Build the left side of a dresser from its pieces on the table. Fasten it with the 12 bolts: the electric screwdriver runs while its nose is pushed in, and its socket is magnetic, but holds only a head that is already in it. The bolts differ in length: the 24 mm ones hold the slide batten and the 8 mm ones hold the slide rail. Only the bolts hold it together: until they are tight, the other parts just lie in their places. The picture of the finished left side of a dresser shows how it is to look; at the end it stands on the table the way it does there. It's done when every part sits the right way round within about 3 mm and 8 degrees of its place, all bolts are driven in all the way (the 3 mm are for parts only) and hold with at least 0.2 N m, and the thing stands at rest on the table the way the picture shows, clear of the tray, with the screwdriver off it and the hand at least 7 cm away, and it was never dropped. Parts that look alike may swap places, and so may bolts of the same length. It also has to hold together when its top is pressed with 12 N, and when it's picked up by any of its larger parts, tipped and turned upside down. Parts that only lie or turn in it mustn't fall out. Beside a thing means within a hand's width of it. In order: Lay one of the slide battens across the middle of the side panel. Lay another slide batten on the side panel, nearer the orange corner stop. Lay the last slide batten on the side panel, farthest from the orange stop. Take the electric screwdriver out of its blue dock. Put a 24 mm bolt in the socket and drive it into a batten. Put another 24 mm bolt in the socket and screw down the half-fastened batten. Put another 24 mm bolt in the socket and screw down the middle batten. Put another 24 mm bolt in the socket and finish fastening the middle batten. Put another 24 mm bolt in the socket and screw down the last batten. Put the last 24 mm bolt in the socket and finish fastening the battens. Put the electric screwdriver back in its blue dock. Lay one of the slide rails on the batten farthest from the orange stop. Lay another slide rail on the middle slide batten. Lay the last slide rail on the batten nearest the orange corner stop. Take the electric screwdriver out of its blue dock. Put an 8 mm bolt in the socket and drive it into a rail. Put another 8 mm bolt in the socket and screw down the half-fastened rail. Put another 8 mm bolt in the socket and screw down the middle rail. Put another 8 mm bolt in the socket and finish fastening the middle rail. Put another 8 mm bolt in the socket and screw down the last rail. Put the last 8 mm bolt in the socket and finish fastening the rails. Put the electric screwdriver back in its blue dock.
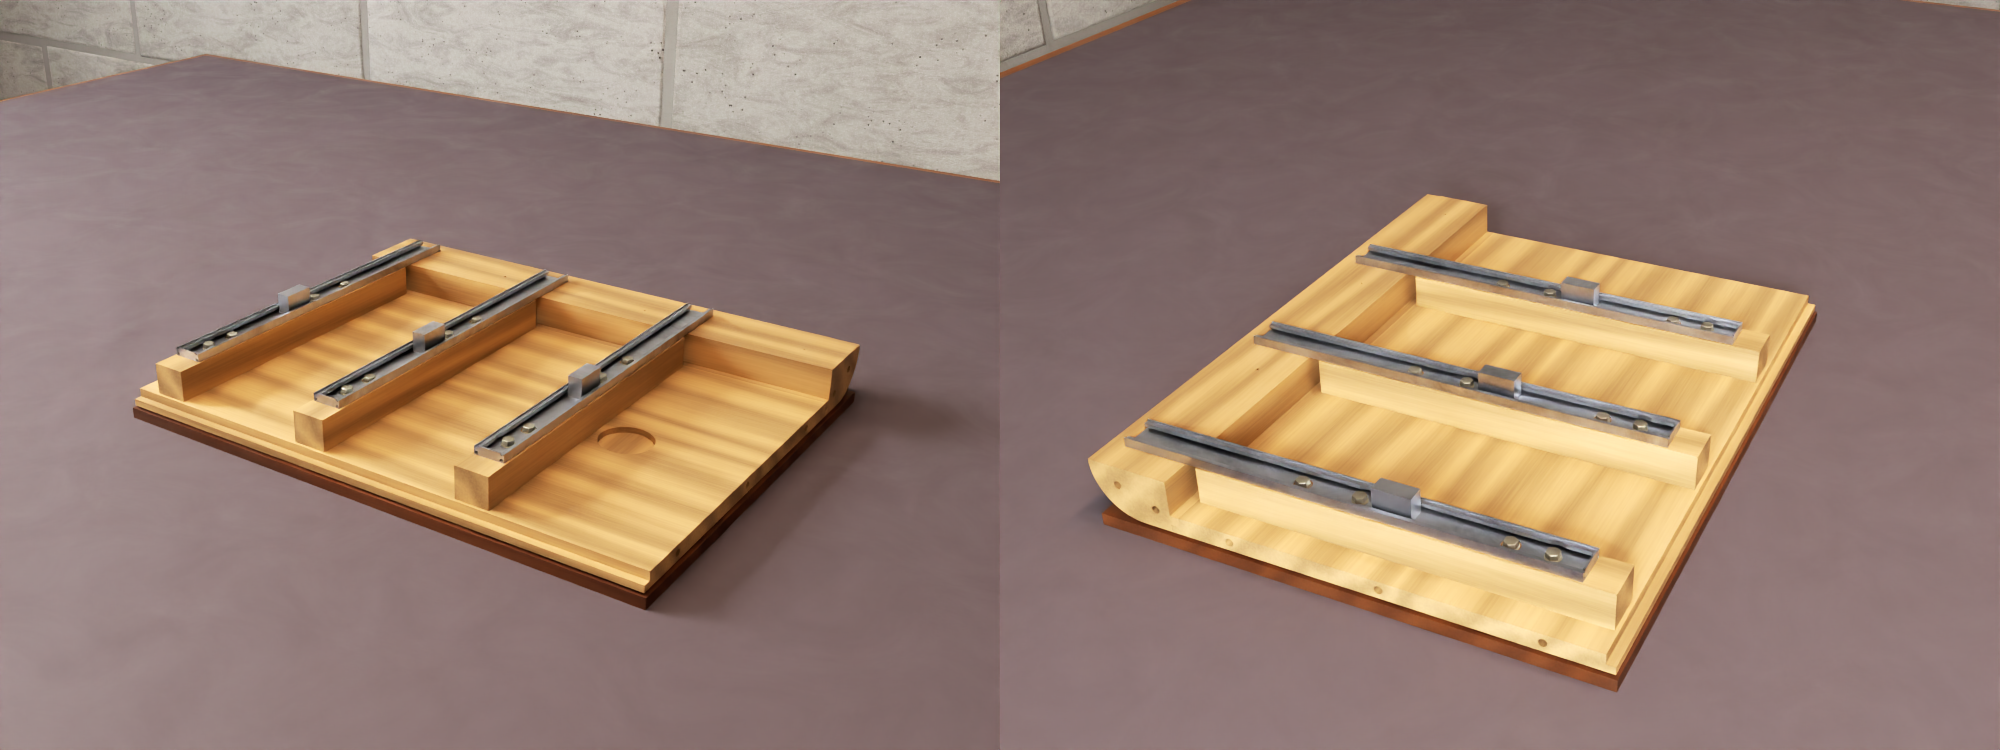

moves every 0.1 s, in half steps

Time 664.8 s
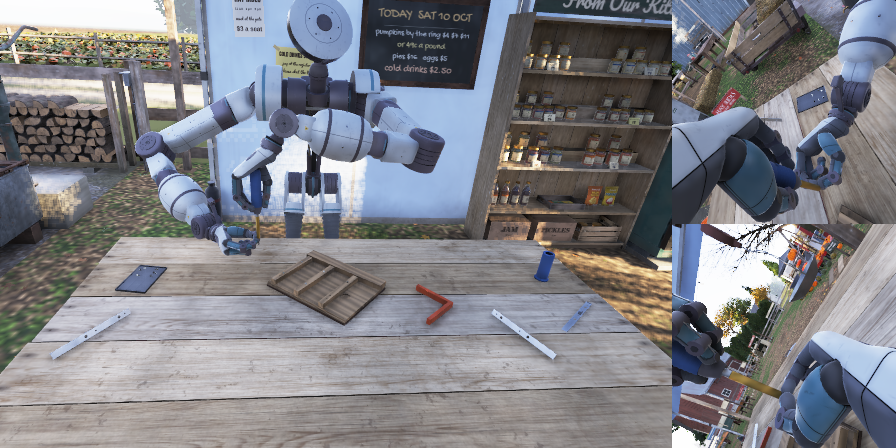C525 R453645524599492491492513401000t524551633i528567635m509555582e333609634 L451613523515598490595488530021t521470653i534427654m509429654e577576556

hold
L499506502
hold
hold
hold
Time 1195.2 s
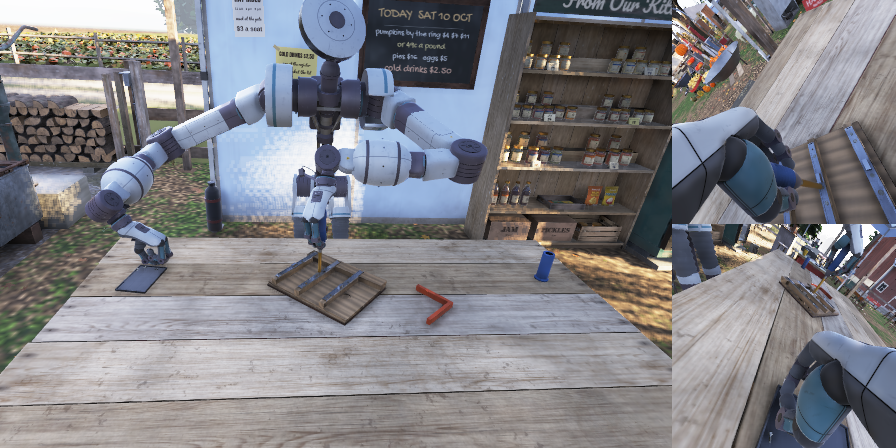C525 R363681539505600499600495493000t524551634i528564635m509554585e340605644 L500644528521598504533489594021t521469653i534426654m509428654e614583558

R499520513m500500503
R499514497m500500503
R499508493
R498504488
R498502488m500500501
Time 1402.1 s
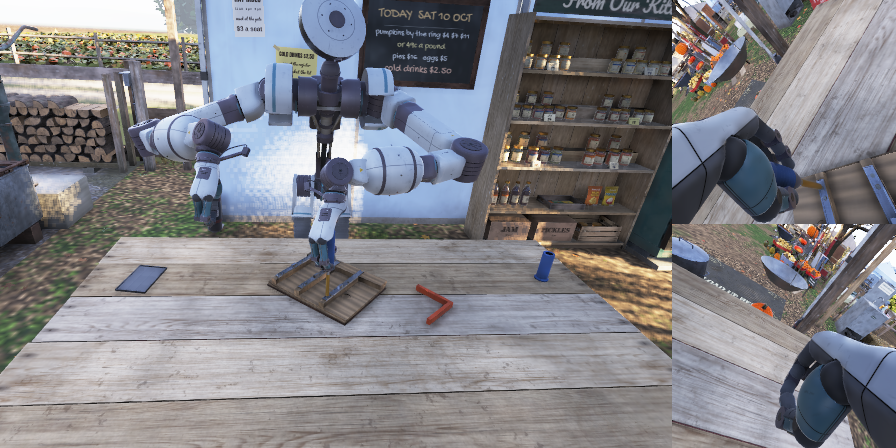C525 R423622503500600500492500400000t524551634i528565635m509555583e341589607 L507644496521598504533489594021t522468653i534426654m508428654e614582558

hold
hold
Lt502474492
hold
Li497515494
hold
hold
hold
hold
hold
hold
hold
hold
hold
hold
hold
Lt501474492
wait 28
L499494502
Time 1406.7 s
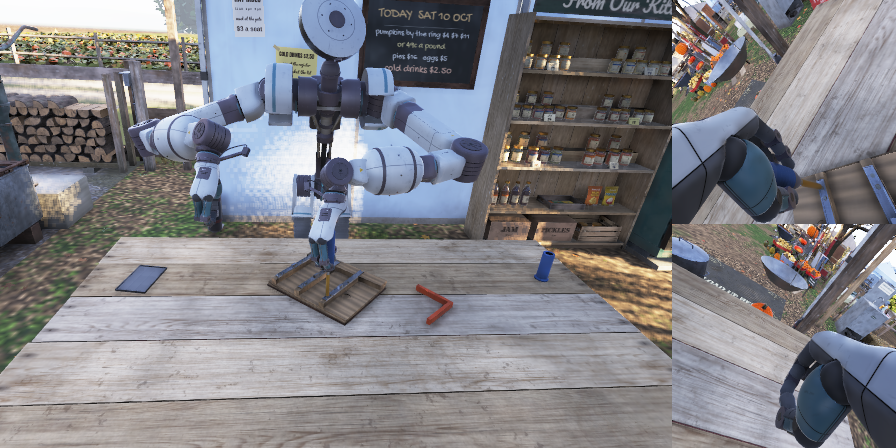C525 R423622503500600500492500400000t524551634i528565635m509555583e341589607 L507644496521598504533489594021t521468653i534426654m508428654e614582558

L499482502
L502466501
L513448505500498500500
L528442511501496498500
L555454518501494498500e548470521
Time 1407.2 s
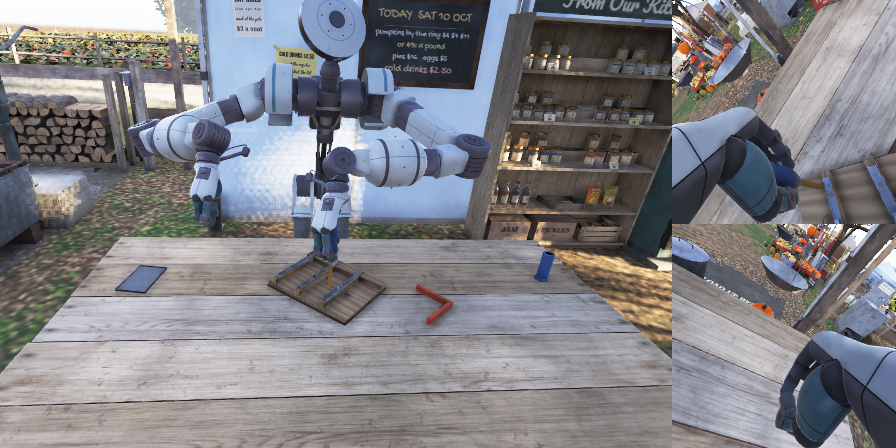C525 R423622503500600500492500400000t524551634i528565635m509555583e341589607 L509637497521598504532489594021t521468653i534426654m508428654e616578559

L581472524500492500500
L600484529500490500500
L606486531502490501500e584484564
L606488531502492501500
L604486526501492498500
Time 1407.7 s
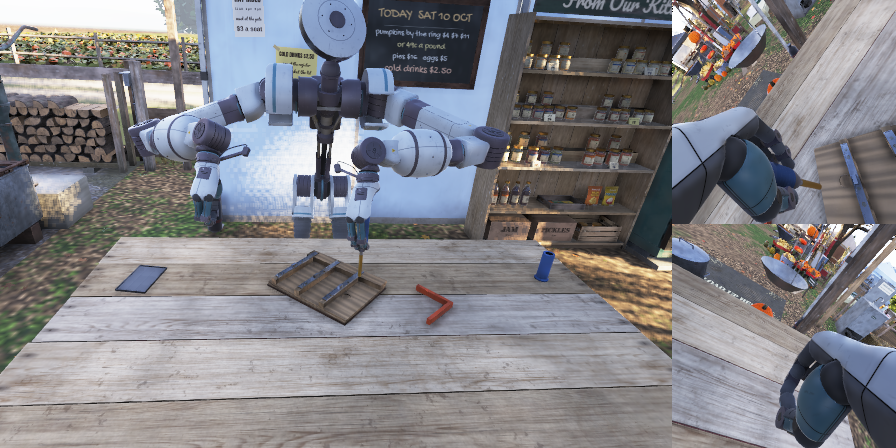C525 R423622503500600500492500400000t524551634i528565635m509555583e341589608 L534630504520598505525489596021t521468653i534426654m508428654e636574573

L602488525501490498500e571480569
L601486523503490499500
L599486527502490501500
L599484527502490501500
L601486527500490500500e557476583
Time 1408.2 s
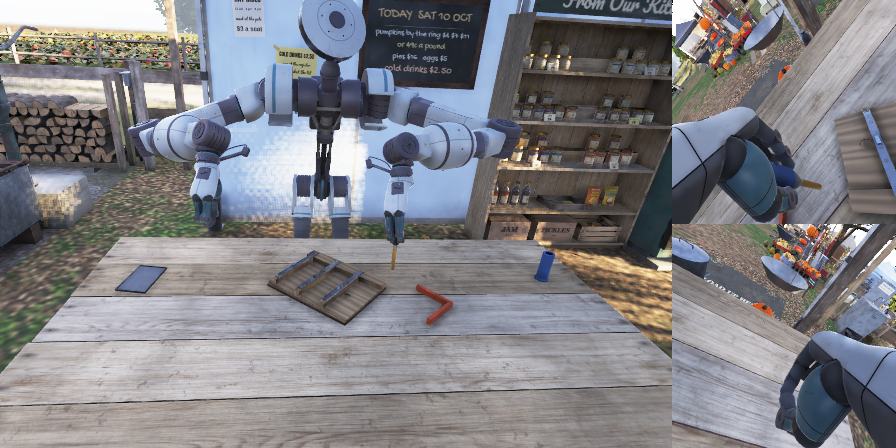C525 R423622503500600500492500400000t524551634i528565635m509555583e341589607 L560627511520598507517489598021t521468653i534426654m508428654e653570593

L606486527501490498500
L605484529501490498500
L606484531502490501500
L607482528502490501500e542472594
L608484526500490500500
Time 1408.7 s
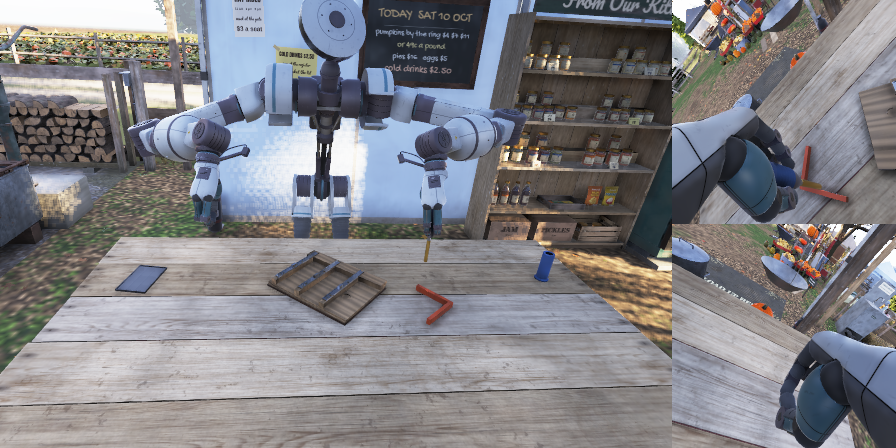C525 R423622503500600500492500400000t524551634i528565635m509555583e341589608 L587624519519598510508489599021t521468653i534426654m508428654e666563617

L609484524500492500500
L607486528501492498500
L607484528501490498500
L605484529500490500500
L603486528500490500500
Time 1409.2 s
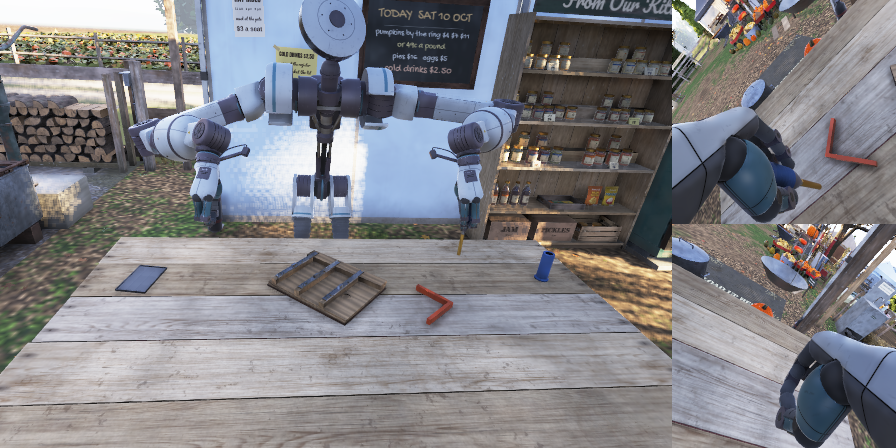C525 R423622503500600500492500400000t524551634i528565635m509555583e341589608 L615620526519598511500489599021t521468653i534426654m508428654e672558641

L602486525500490500500
L602490525500490500500
L604492526500490500500
L602490530501490498500
L604486531501490498500
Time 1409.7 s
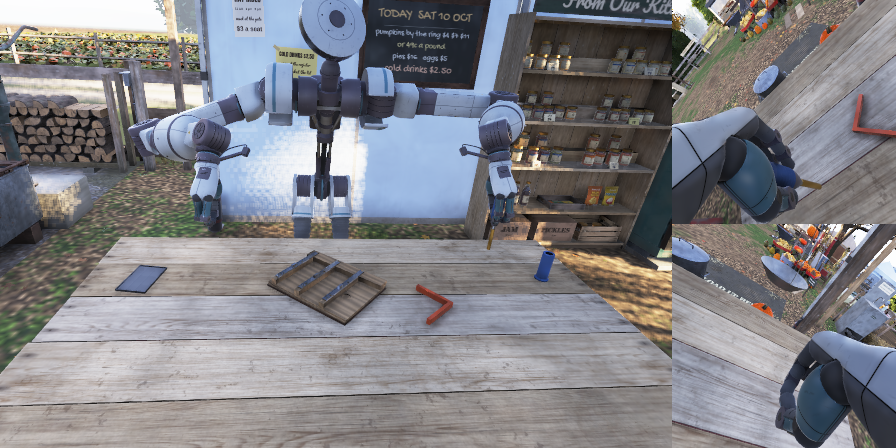C525 R423622503500600500492500400000t524551634i528565635m509555583e341589608 L638618533517598512493489599021t521468653i534426654m508428654e673552659

L603484528500490500500e499490558
Re499500497 L606484525500490500500
L607486523500492500500e496494543
Re500492500 L610480520500492500500i497515494
L606490525502490501500e496498533
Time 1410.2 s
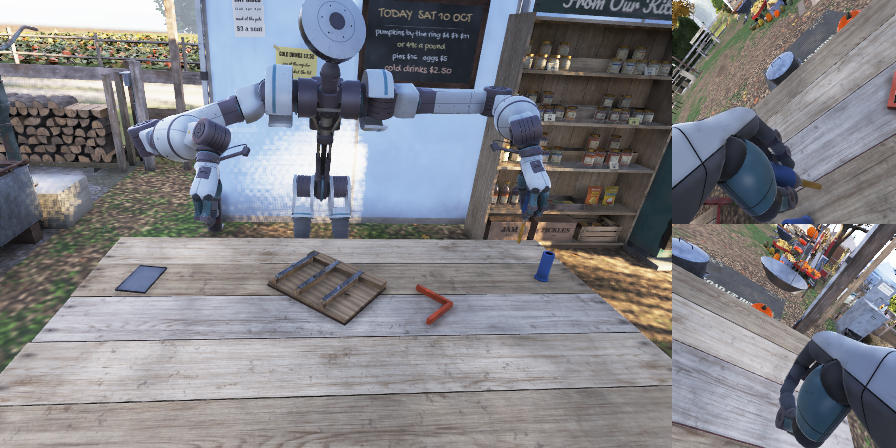C525 R423622503500600500492500400000t524551634i528565635m509555583e341590607 L666615540516598514485489598021t521468653i534426654m508428654e672550672

Re501494503 L604478526498490499500
L600490531501490498500e498500527
L602476525499490497500
L597498528501492498500
L587504524501492498500
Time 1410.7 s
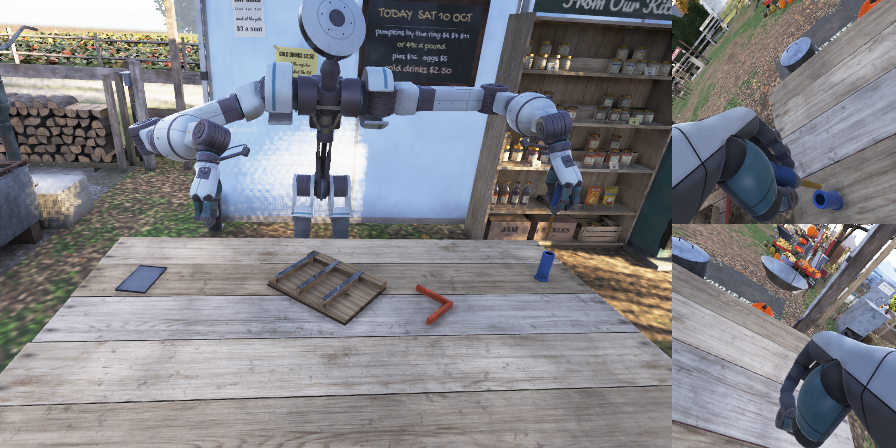C525 R423622504500600500492500400000t524551634i528565635m509555583e341588608 L694612548515598515476488596021t521468653i534426654m508428654e671548679

L552516514t502474492
L525534508
L507538503
L502528501
L497514501500498500500
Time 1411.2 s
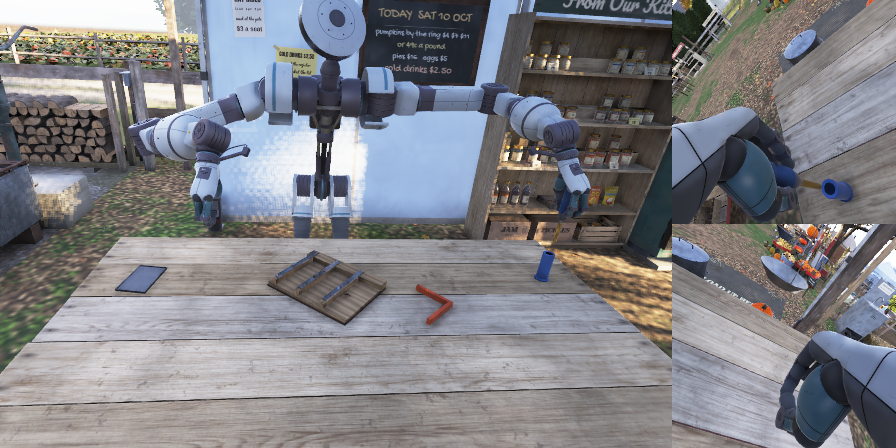C525 R423622503500600500492500400000t524551634i528565635m509555583e341588608 L702619550515598516474489596021t521468653i534426654m508428654e671548679

L497504501
L498498499500500500500
L500498500
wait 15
Li497516494
L497512501499500502500
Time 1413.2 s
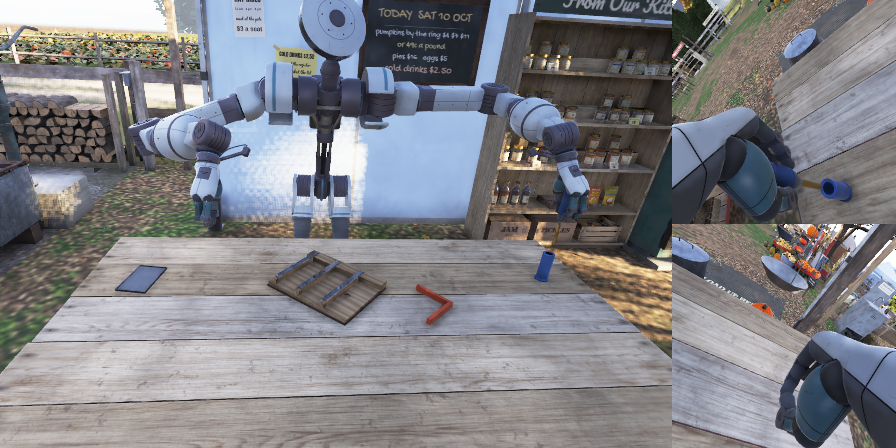C525 R423622503500600500492500400000t524551634i528565635m509555583e341588608 L702620551515598516473489596021t521468653i534426654m508428654e671548679

L497528503
L497544503
L498550499499500502500
L498556499e501510492
L499558504
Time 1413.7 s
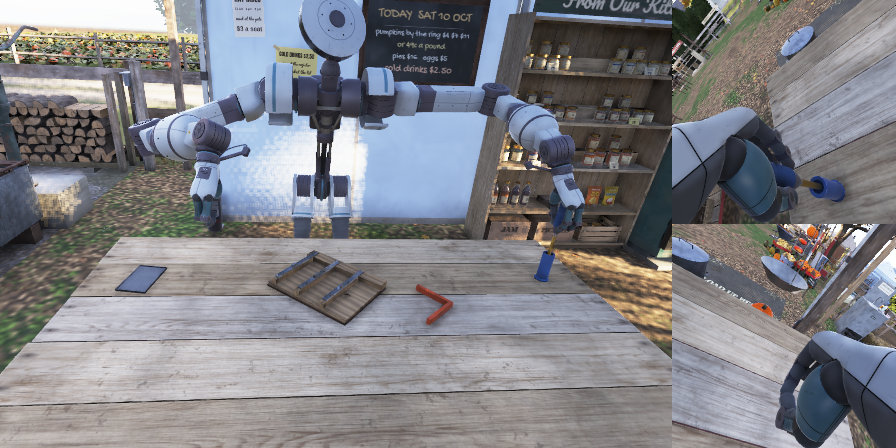C525 R423622503500600500492500400000t524551634i528565635m509555583e341589608 L701633551513598516473488596021t521468653i534426654m508428654e672548678

L499560504
L499556502
L497554501
L497542501
L497528501
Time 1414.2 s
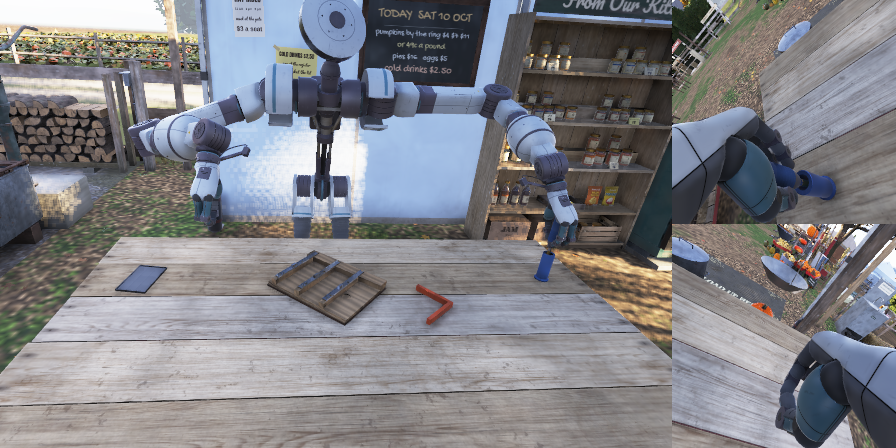C525 R423622503500600500492500400000t524551634i528565635m509555583e341589607 L701646551513598516473488596021t521468653i534426654m508428654e672550674

L498520499
L500516500
L500516500
L500514500t503474492
L501514498
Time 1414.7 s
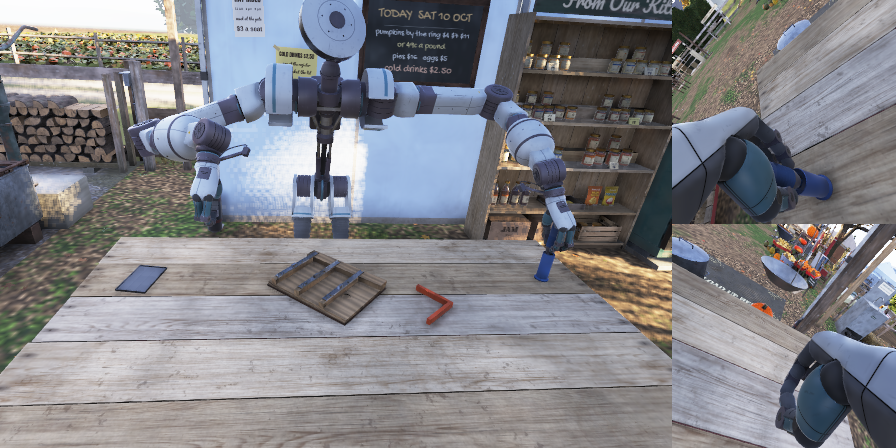C525 R423622503500600500492500400000t524551634i528565635m509555583e341589607 L701651551513598515473489596021t521468653i534426654m508428654e672551673

hold
L500502500
Lm501508497
hold
Lt502474492
hold
L500500500
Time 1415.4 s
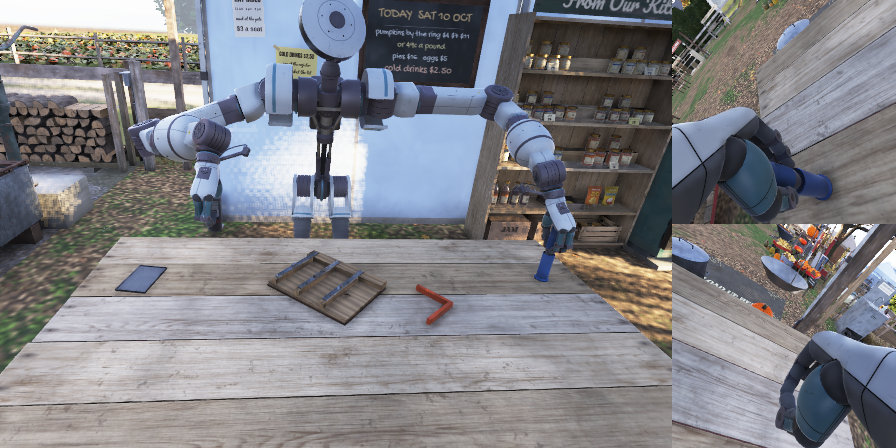C525 R423622503500600500492500400000t524551634i528565635m509555583e341589607 L701652551513598515473488596021t522468653i534426654m510428655e672551672

L500502500
L500504500
L498504499
L498504499
L500498500
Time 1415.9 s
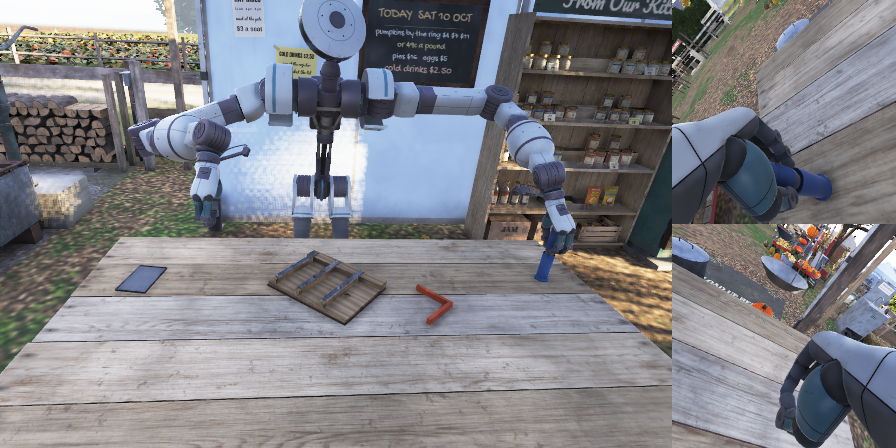C525 R423622503500600500492500400000t524551634i528565635m509555583e341589607 L701653551513598515473489596021t521468653i534426654m510428655e672551672

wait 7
Lm499509496
hold
hold
hold
hold
hold
hold
Lt501483496i498510497m500506498
Lt500496499i499502499m500501499
Lt500501500i500499500m500499500
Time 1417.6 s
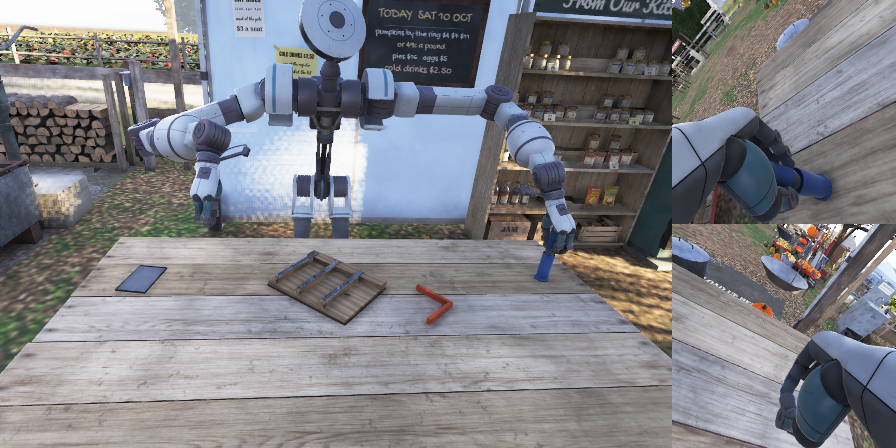C525 R423622503500600500492500400000t524551634i528565635m509555583e341589607 L701653551513598515473489596023t522469653i534425654m509427655e672551672

hold
Lt500501500m500499500
Li500500499m500499500
Lt500503500i500497500m500496500
Lt500506500i500490500m500490499
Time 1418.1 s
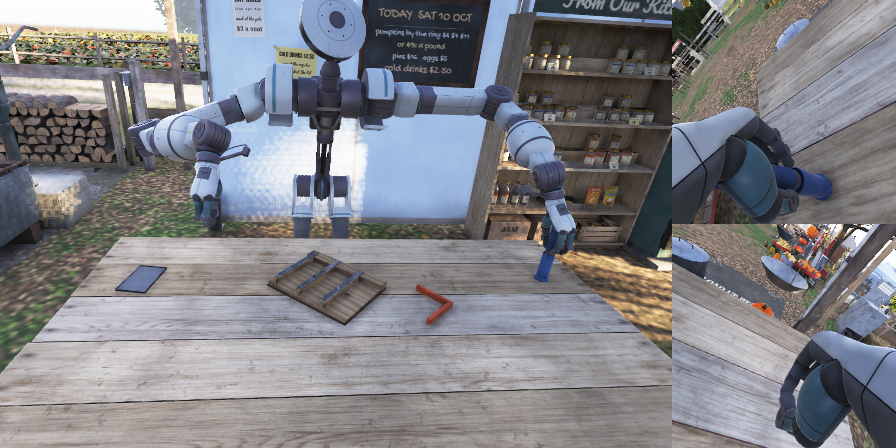C525 R423622503500600500492500400000t524551634i528565635m509555583e341589607 L701653551513598515473489596029t521472653i534422654m509424655e672551672

L497500501t500510500i500485500m500482499
Lt500510500i499486500m500483499
L500502500t500506500m500489500
Lt500501500m500496500
Lt500498500
Lt500497500
